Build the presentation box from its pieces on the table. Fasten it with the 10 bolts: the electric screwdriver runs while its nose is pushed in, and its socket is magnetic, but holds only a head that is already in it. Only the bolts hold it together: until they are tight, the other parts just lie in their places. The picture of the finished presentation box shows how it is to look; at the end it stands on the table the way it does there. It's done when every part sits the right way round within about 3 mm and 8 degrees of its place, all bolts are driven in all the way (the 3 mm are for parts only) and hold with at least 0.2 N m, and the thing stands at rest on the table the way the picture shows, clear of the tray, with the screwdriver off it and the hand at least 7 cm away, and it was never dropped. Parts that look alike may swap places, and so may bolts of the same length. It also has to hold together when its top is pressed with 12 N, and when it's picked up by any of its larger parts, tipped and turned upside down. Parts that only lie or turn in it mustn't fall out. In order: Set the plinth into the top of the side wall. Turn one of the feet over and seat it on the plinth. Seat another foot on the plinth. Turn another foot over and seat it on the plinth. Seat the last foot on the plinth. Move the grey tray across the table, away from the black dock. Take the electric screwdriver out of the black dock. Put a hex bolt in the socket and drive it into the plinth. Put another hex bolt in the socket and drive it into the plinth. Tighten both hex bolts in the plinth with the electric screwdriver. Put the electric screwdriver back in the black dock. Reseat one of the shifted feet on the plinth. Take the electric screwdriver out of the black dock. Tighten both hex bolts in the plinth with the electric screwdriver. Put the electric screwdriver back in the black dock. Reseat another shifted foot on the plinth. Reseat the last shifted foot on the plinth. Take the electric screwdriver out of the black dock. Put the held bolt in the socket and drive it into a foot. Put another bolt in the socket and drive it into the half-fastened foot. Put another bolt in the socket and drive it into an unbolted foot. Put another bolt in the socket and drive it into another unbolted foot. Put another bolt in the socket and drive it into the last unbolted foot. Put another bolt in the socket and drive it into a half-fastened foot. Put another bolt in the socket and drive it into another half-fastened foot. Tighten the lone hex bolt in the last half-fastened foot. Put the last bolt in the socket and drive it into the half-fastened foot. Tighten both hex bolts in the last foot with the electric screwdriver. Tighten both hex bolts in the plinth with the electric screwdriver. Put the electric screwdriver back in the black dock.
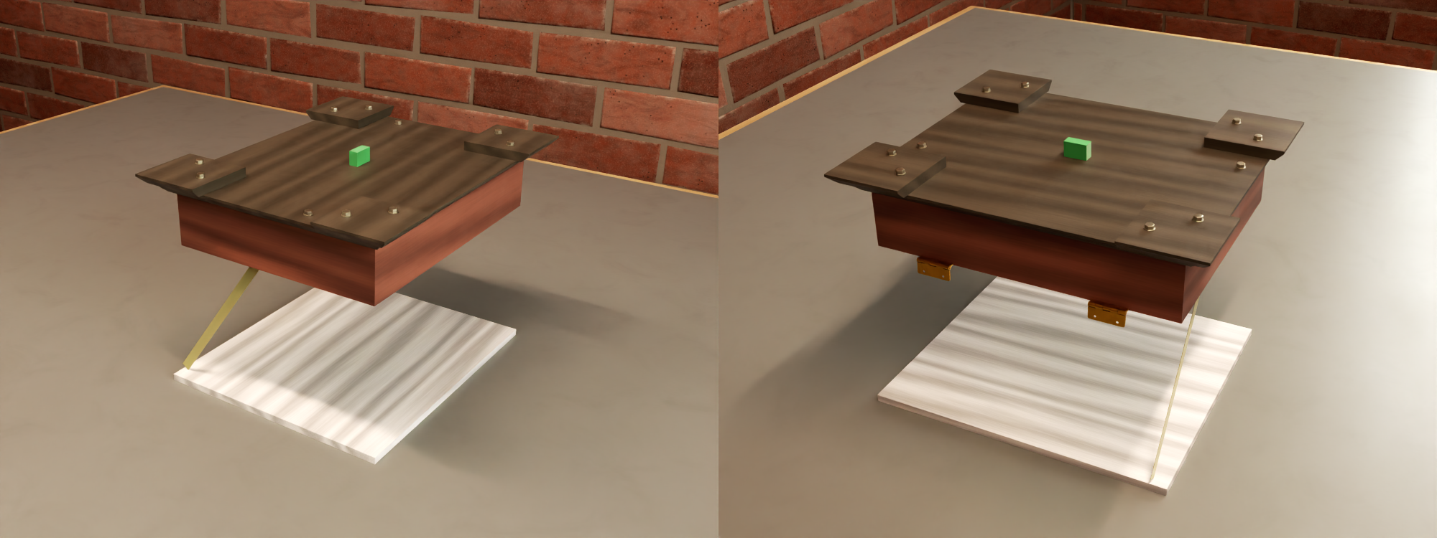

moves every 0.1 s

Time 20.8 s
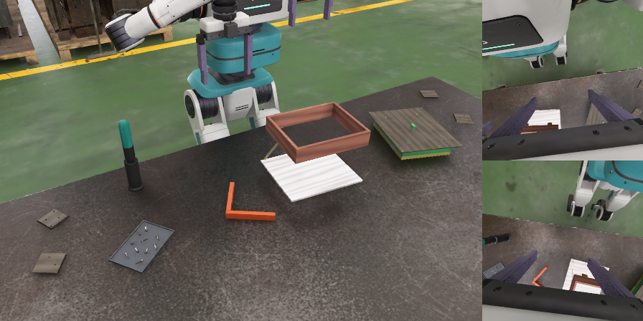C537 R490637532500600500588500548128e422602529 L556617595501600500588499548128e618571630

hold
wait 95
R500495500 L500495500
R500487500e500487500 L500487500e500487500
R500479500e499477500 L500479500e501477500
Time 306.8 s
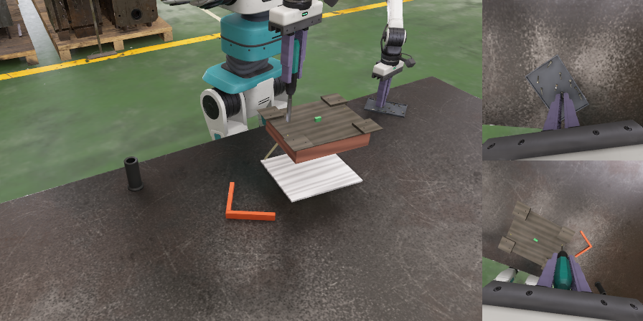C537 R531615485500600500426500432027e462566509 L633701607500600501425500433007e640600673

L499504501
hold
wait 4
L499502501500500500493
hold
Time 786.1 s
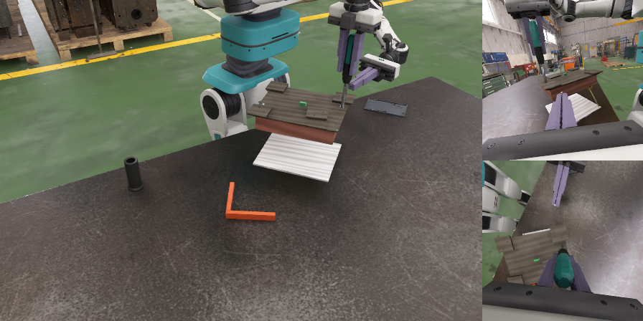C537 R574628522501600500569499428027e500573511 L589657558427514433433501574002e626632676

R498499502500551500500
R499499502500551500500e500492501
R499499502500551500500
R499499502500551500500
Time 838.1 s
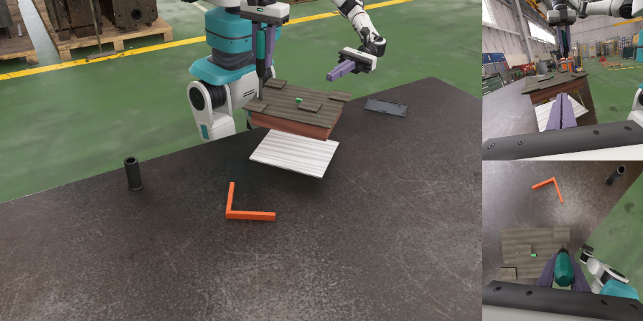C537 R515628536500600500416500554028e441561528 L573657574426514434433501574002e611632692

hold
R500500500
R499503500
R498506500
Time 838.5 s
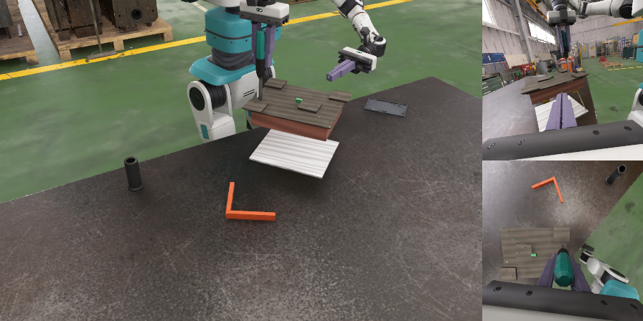C537 R515629536500600500416500554028e441561528 L573657575426514434433501574002e611632692

R498507500
R498504501
R498504500
hold
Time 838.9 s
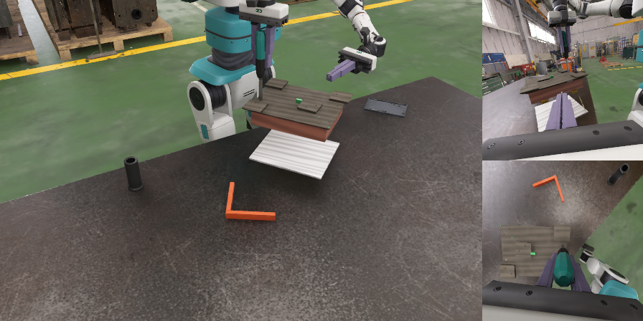C537 R515629537501600501415500553028e440562528 L573657575426514434433501574002e611632692

R498505499
hold
hold
hold
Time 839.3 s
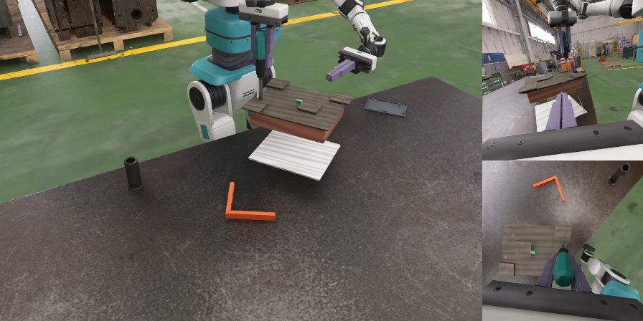C537 R515629537501600500415501553029e440562528 L573657575426514434433501574002e611632692

hold
hold
R497500499
R498497499
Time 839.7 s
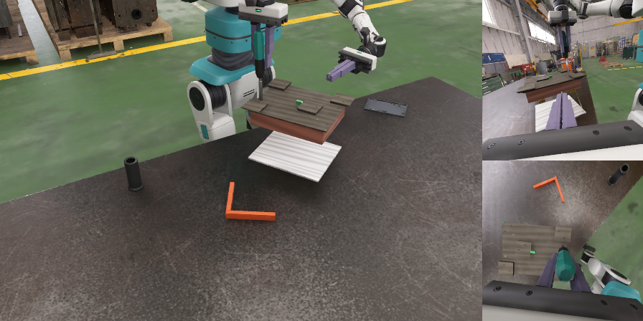C537 R515629537501600500415501553027e440562529 L573657574426514434433501574002e611632692

R498498500
R499498500
hold
hold
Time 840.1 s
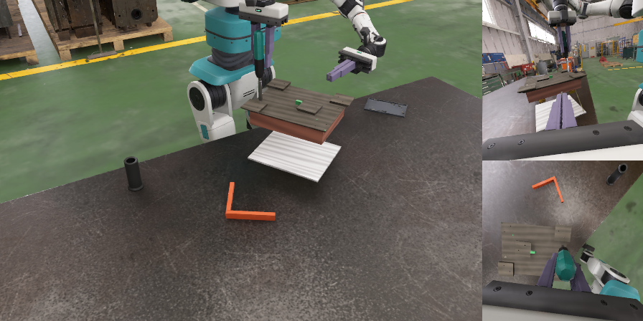C537 R515629536501600500416501554027e440562528 L573657574426514434433501574002e611632692

hold
hold
hold
hold
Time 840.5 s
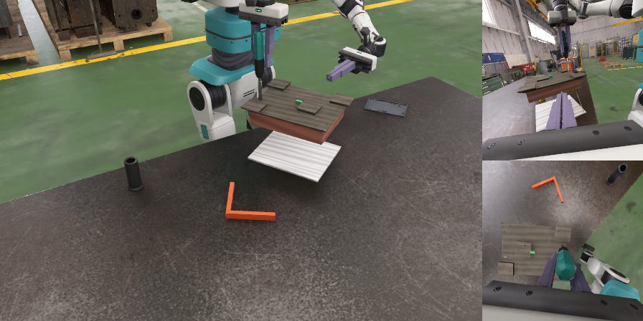C537 R515629536501600500416501554027e440562528 L573657574426514434433501574002e611632692

hold
hold
hold
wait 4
R499499501
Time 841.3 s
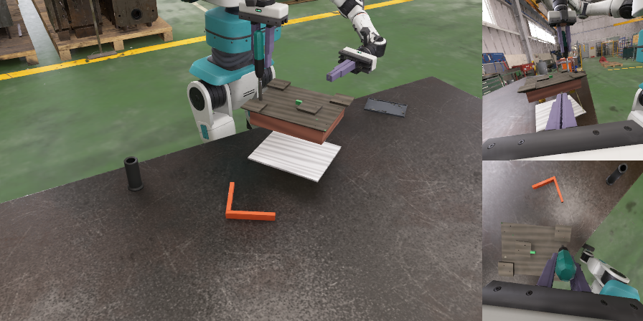C537 R515629536501600500416501554027e440562528 L573657574426514434433501574002e611632692

R499503501
R499506501
R499507501
R499505500
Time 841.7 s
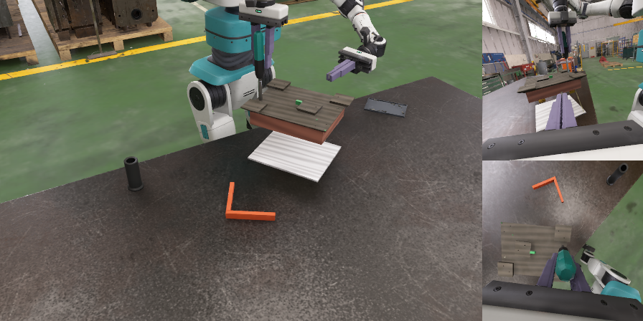C537 R515630537501600499416501554027e440562528 L573657575426514434433501574002e611632692

hold
hold
R499505500
hold
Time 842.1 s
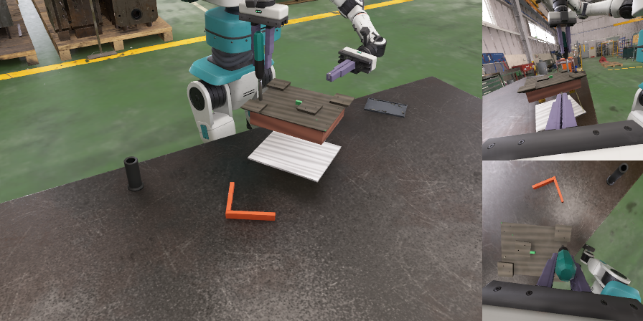C537 R515630537501600500416501554027e440562528 L573657575426514434433501574002e611632692

R499505500
hold
hold
hold
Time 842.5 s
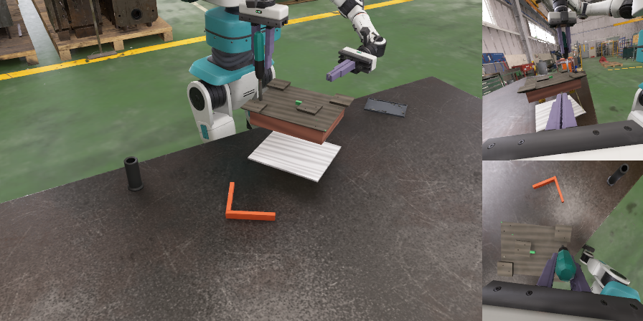C537 R515630537501600500415501553027e440562528 L573657575426514434433501574002e611632692

R499505500
hold
R499505500
hold
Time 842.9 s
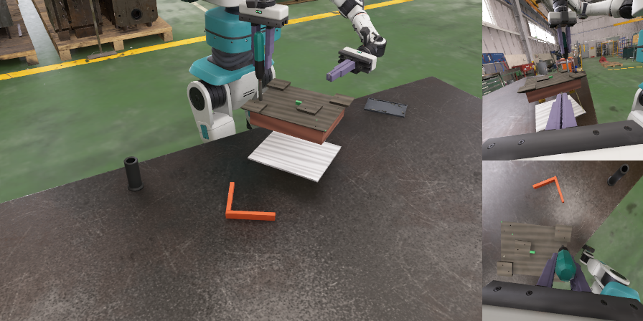C537 R515630537501600499415501553027e440562528 L573657575426514434433501574002e611632692

hold
R499504500
R499502500
R499500500
